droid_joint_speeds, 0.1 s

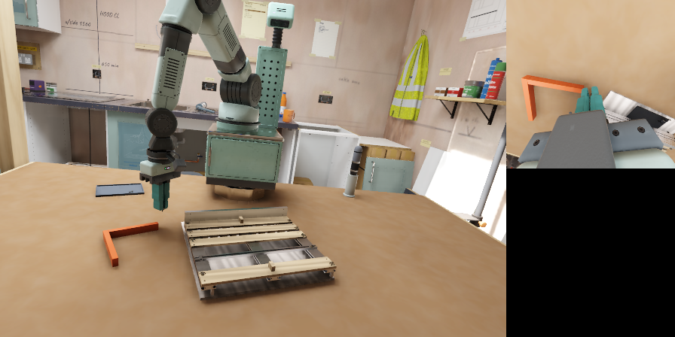R joints 26 47 -6 126 39 9 57, 315 -221 823, 1 2 -100, -81 59 1, 6. Camera 1062 -43 1160, -96 8 -27, 5 99 11

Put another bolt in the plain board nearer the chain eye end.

[0.27, 0.03, 0.41, -0.22, -0.34, 0.27, -0.55, 1.00]
